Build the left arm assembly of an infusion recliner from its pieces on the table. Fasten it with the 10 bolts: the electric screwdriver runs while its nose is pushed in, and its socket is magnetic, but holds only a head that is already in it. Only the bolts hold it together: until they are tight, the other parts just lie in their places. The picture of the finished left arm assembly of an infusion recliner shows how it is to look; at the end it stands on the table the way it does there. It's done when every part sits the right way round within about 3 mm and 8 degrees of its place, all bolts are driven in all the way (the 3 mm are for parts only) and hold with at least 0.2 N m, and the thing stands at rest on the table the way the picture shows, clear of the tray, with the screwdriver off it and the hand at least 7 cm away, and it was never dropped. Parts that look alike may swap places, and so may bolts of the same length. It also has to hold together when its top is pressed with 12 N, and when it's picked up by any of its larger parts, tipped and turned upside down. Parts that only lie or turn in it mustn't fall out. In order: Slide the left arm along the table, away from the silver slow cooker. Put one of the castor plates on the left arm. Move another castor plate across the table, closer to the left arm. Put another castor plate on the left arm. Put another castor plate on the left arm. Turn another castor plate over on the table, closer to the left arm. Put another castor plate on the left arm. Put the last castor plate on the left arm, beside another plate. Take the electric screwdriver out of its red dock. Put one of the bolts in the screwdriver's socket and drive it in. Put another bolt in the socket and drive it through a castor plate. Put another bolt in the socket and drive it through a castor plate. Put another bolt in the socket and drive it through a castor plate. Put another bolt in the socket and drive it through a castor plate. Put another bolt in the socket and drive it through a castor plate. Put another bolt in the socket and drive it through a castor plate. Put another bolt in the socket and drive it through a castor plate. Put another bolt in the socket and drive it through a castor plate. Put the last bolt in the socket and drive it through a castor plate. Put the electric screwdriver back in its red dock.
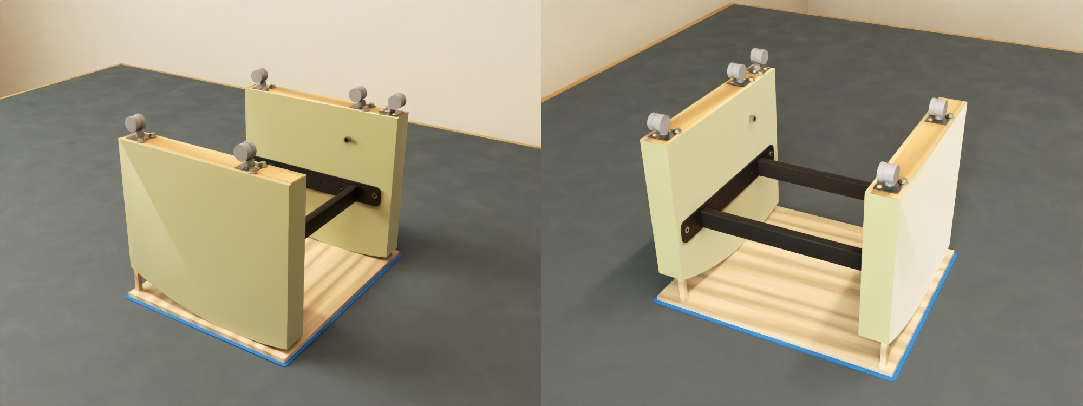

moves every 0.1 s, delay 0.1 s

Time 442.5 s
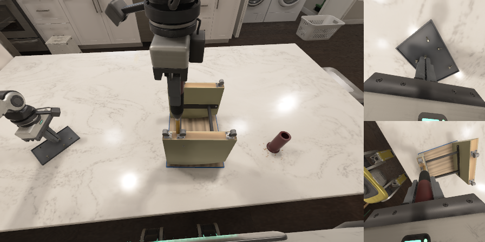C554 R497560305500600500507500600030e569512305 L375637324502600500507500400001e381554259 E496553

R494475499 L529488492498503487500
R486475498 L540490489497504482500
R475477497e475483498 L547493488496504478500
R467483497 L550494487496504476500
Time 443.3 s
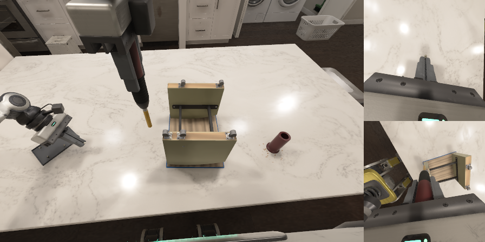C554 R478550303500600500507500600030e551505304 L412630315556582490493492401001e380556254 E496553

R478540498 L549491486498503475500e505511499
R480541498 L549490486499503475500
R481539498 L549490487499503476500
R484534499 L549491487499503476500
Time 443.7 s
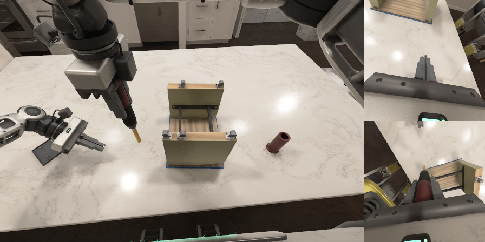C554 R468568302500600500507500600030e541513305 L434626309582556485486494401001e382562253 E496553

R489523499 L548491488499502476500
R494513499 L545490488499501478500
R497506500 L539490489500501483500
R499502499 L532490491500501488500e506510499
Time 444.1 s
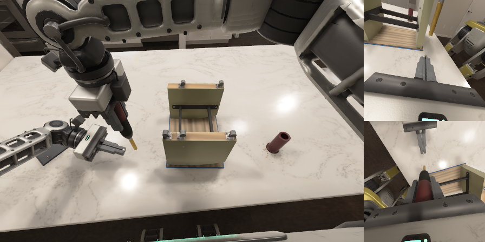C554 R464578301500600500508500600030e536518306 L454622303595525482482498402001e387572252 E496553

L522492495500500493500
L514494497
L507496498
R500499500 L503497499
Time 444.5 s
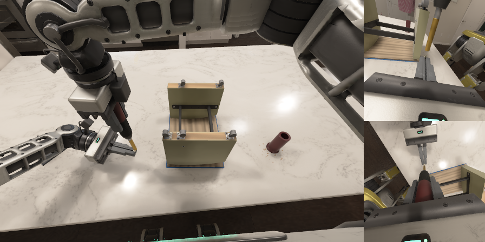C554 R464578301500600500507500600030e536519306 L463618301597516481481500402001e389574252 E496553

L501499500
L501500500
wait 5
L500499500
hold
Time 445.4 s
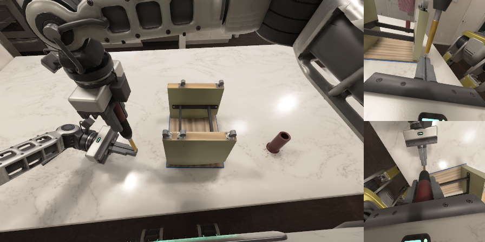C554 R464578301500600500507500600030e536519306 L464618301597517482481500402001e388574252 E496553

hold
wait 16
L500499500
L500497499
L500495500
